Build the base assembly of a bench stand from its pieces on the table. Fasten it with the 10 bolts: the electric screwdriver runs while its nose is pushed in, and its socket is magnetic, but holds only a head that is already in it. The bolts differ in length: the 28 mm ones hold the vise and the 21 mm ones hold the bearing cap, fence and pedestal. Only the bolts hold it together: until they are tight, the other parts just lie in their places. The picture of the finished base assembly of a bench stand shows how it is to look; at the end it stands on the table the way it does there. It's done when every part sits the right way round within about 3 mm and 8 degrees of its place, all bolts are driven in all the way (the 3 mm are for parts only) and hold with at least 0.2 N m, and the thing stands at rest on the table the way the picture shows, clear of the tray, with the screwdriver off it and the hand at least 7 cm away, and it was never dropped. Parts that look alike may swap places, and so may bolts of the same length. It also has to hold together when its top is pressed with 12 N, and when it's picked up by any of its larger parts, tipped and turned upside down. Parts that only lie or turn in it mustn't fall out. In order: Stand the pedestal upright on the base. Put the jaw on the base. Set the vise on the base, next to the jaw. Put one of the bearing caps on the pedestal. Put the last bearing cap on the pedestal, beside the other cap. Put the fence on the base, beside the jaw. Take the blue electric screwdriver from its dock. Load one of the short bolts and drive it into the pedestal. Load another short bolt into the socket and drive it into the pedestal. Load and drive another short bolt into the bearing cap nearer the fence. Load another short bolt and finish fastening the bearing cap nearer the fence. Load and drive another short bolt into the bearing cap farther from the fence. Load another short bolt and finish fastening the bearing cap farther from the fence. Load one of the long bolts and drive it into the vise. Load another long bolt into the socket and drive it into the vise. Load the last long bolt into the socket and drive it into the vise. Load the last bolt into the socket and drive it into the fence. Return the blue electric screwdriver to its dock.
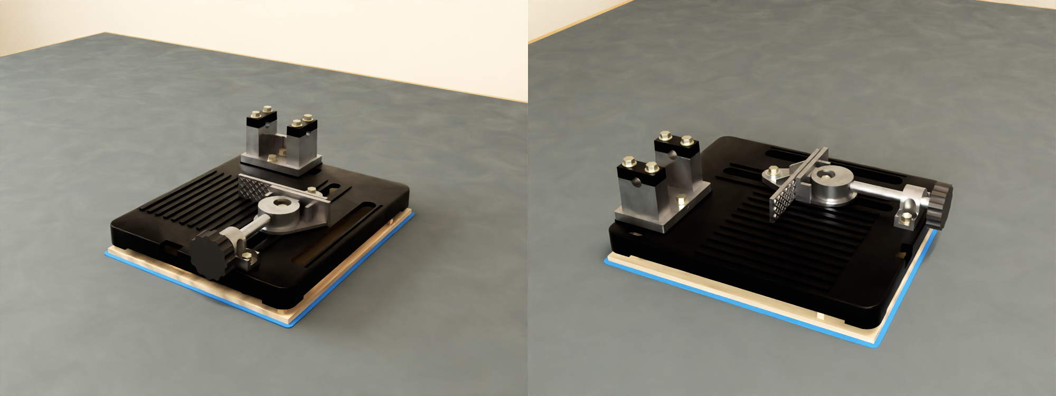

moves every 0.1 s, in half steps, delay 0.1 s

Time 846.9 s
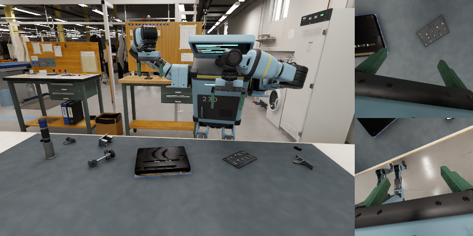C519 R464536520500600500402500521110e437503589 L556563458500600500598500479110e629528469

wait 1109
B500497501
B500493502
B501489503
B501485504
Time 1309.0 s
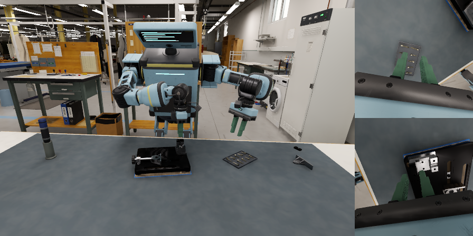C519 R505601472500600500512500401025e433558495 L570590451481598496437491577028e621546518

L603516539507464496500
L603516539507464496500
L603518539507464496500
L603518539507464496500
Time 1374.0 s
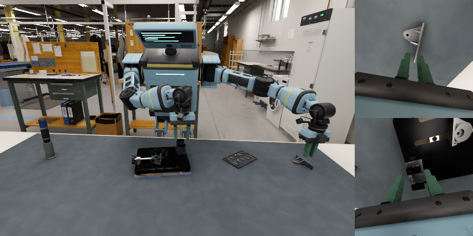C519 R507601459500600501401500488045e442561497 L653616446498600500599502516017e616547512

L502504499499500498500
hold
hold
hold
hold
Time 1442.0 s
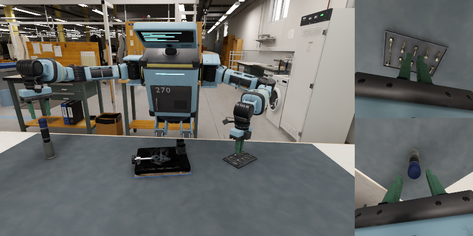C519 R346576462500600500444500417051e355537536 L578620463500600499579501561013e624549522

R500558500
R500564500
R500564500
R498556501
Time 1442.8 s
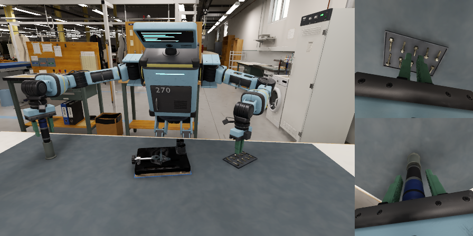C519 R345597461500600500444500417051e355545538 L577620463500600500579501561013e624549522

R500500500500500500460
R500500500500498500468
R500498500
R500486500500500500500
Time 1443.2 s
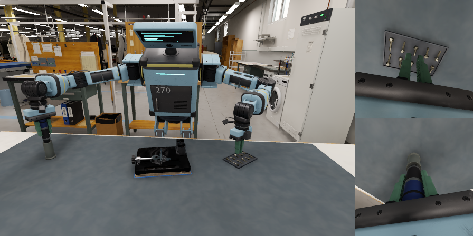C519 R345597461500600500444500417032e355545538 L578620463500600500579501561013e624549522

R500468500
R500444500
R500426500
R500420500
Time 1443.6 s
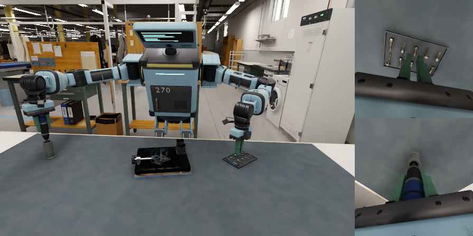C519 R345589461500600500444500417032e355543538 L577620463500600500579500561013e624549522

R502422499
R502436499
R502452499
R500474500
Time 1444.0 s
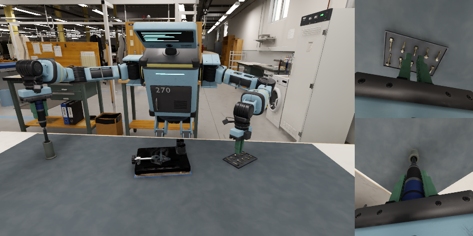C519 R345574461500600500444500417032e356538536 L578620463500600500579500561013e624549522

hold
hold
R500498500
Re513548483
hold
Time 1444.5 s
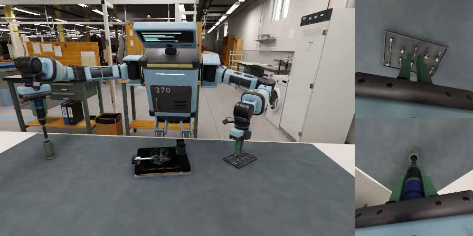C519 R345573461500600500444500417032e356537535 L577620463500600500579500561013e624549522

hold
hold
hold
hold
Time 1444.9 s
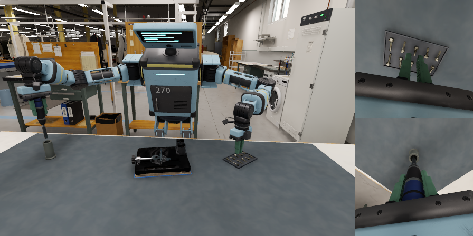C519 R345572461500600500444500417032e358543533 L577620463500600499579500561013e624549522

hold
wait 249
L500504500
L503516501500496500500
L503526503500494500500
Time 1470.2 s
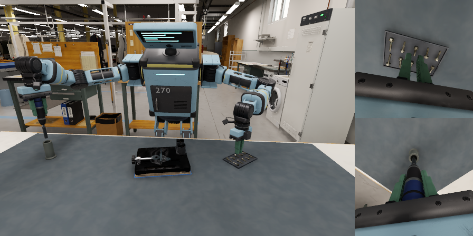C519 R345572461500600500444500417032e358543533 L577620463500600499579501561013e624549522

L501530504500496500500
L501526502500498500500
L500516500500498500500
L500508500
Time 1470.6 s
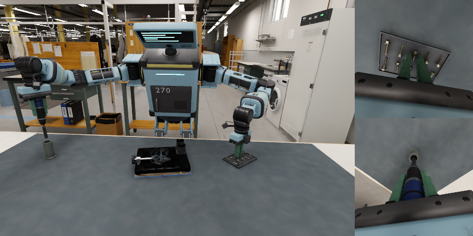C519 R345572461500600500444500417032e358543533 L578626463500600500577500563013e623552522

L500506500
hold
L501502502
hold
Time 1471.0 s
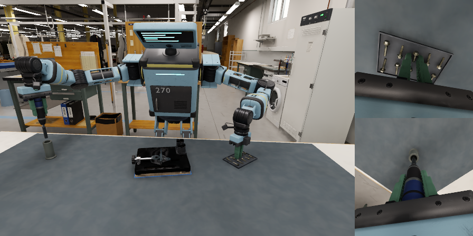C519 R345572461500600500444500417032e358543533 L578627463500600500577500564013e623552522

hold
hold
Le498518507
hold
hold
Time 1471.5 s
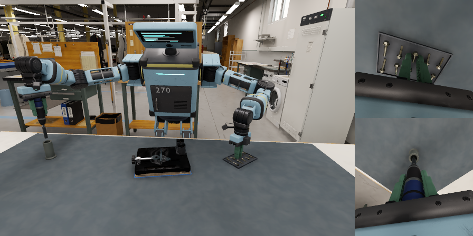C519 R345572461500600500444500417032e358543533 L578627463500600500577500564013e623553523

hold
hold
L500502500500500500487
hold
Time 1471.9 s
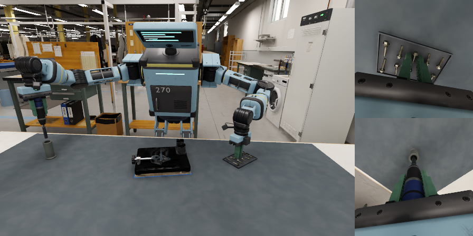C519 R345573461500600500444500417032e358543533 L578627463500600500577500564012e623554523

L499502498
hold
L499500498
L500490500
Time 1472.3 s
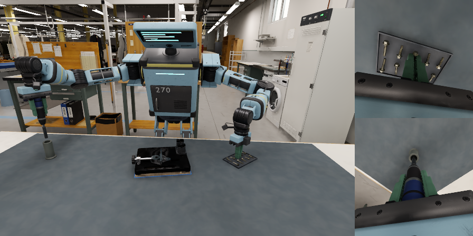C519 R345572461500600500444500417032e358543533 L578627463500600500577500564004e623554523

L500478500
L500470500
L500470500
L502480499
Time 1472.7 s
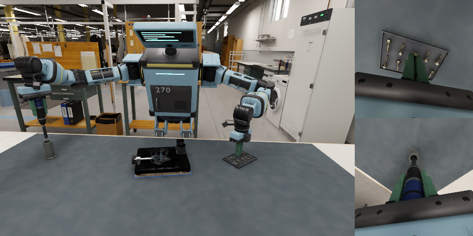C519 R345572461500600500444500417032e358543533 L578623463500600500577500564004e624553523

hold
hold
hold
Le497518505
hold
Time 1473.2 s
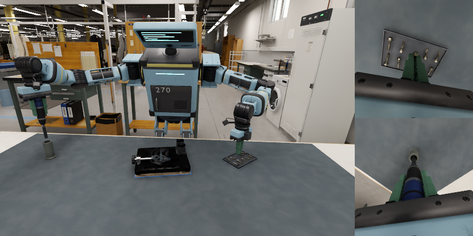C519 R345572461500600500444500417032e358543533 L578621463500600500577500564004e624552524

hold
L500500500
hold
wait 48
R507490502 L492492502500496506500
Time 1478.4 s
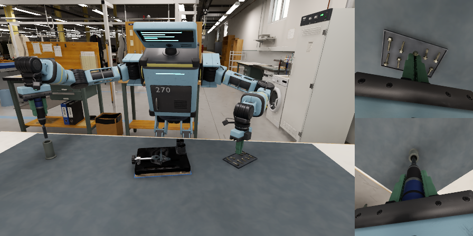C519 R345572461500600500444500417032e358543533 L578621463500600500577500564004e624554524

R520478504e497490503 L481478506501490516500
R544468505e492478509 L464466512501482529500
R569466507e491472511 L442458516503474543500
R590468511e493470511 L428460523508468552500
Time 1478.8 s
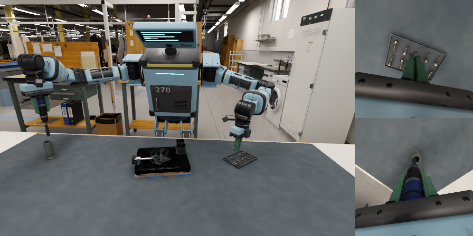C519 R350569462500600500444500417032e357540534 L574617464488599500571509569004e625553526

R600472510e496468506 L417464524512466557500
R604480511e499472498 L412472526514468558500
R605484513e506476492 L409476529517470560500
R604480511 L410476527521470558500
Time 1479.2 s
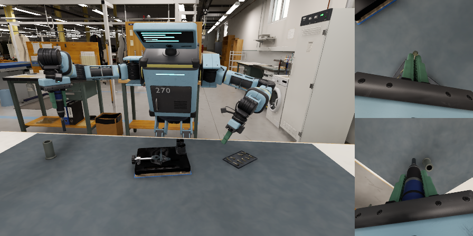C519 R370564464499600500444500417032e356534535 L556610470451587500546526585004e628554532

R606484510e514478479 L410482527525472559500
R606494510 L406490528528476560500
R604486511e520474471 L407484525528478560500
R605488513e523472467 L409488525529482558500
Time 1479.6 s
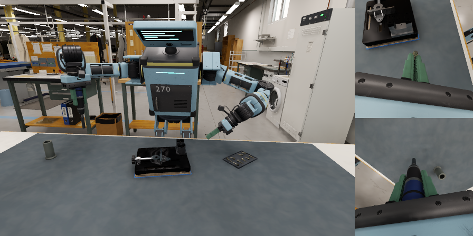C519 R393561466499600500444500417032e359530531 L537605476419558500516523596004e628557535

R606486510 L414490521530486554500
R606490510e535476457 L428494517525490545500
R607490512e539468458 L449496510519494532500
R605492515 L471498507510496518500
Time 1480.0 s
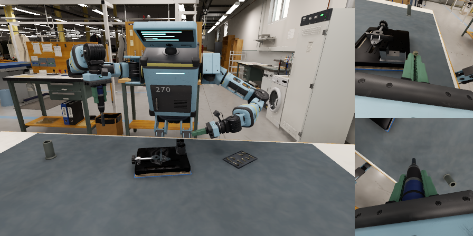C519 R415559469500600500444500417032e365525523 L519603480403523499500505600004e623571536

R607492512
R604496511e556484451 L498502501
R604494511
R605496513
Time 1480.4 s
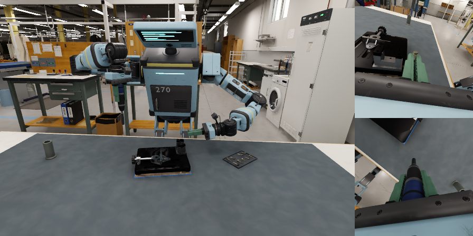C519 R438558471500600500444500417032e376521512 L515603481401515498498501600004e621576537

R605496513 L500496500
R605502513e575488459
R607500512
R606500510
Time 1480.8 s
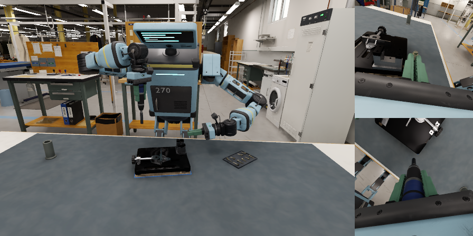C519 R461558474500600500444500417032e391519502 L515603481401515498498501600004e621576537

R602506511
R602504511e587490476
R602506511
R604508511
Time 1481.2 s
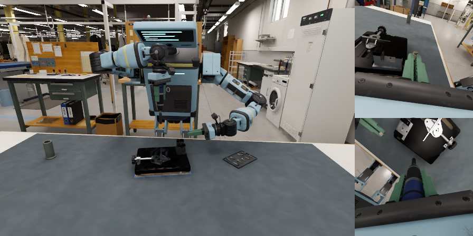C519 R484559476500600500444500417032e410517496 L515603481401515498498501600004e620575537

R604508511
R600514510e592498498
R593520510
R573524510
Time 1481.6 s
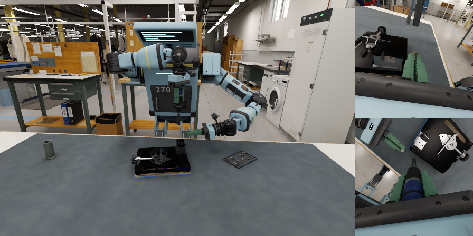C519 R506561479500600500444500417032e431517494 L515603481401515498498501600004e620575537

R546526506
R521516502
R506508500
hold
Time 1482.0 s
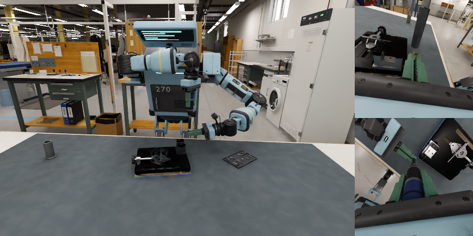C519 R517566480500600500444500417032e442519494 L515603481401515498498501600004e620575537

R500498500
hold
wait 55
R498500501
R495504504
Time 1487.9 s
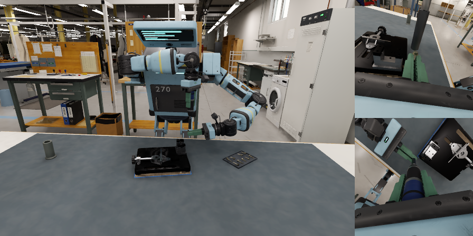C519 R517566480500600500444500417032e442519494 L515603481401515498498501600004e620575537

R492508507
R492508507
R493506504
R496504501
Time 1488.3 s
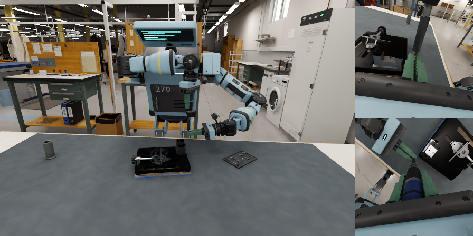C519 R516568481500600500444500417032e440520494 L515603481401515498498501600004e620575537

R500504500
R500506500
R501508502
R500510500
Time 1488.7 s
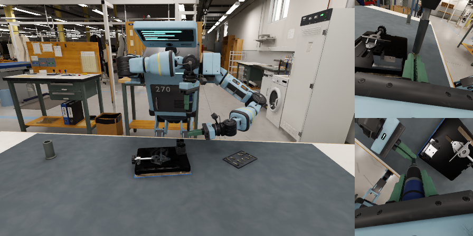C519 R516569481500600500444500417032e440521494 L515603481401516498498501600004e620575537

R500510500
hold
hold
R500506500 L500494500
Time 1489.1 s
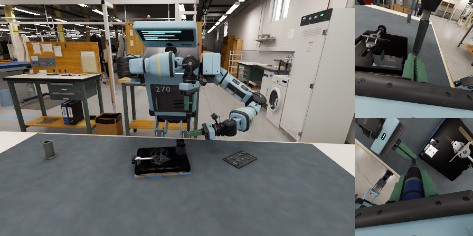C519 R516570481500600500444500417032e440521493 L515604481401516498498501600004e620575537

hold
hold
hold
Re506568494
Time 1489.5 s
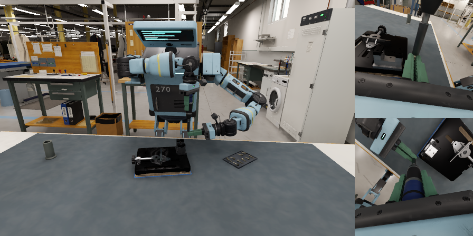C519 R516571481500600500444500417032e440522493 L515603481401516498498501600004e620575537

hold
hold
hold
hold
